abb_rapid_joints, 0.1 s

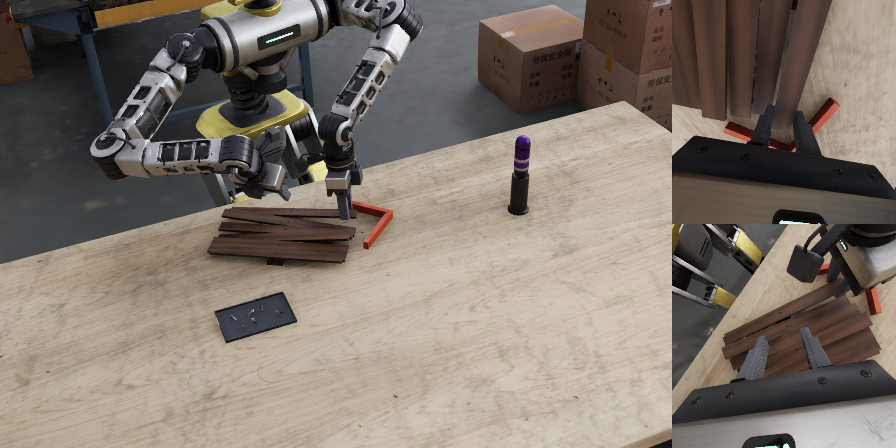R joints 53 59 -52 105 109 -93 102, 365 -205 130, -29 50 -82, 87 50 0, 46. L joints 102 -6 -125 81 108 -59 -58, 418 -57 41, 3 3 -100, -68 74 0, 27. Torso joints 354. Base. Camera 1706 -931 1139, -68 44 -59, 59 81 -7
T_ROB_R: MoveAbsJ [53.4,59.2,-52.1,104.9,108.8,-93.2,102.4], vmax, fine, tool0;
T_ROB_R: g_MoveTo 45.8;
T_ROB_L: MoveAbsJ [102.2,-6.2,-124.8,81.4,107.7,-58.8,-58.3], vmax, fine, tool0;
T_ROB_L: g_MoveTo 27.3;
Set_torso [353.7];
Set_base [0.0,0.0,0.0];

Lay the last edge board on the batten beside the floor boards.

T_ROB_L: MoveAbsJ [102.0,-6.4,-124.8,80.9,107.8,-58.8,-58.0], vmax, fine, tool0;
T_ROB_L: g_MoveTo 14.7;
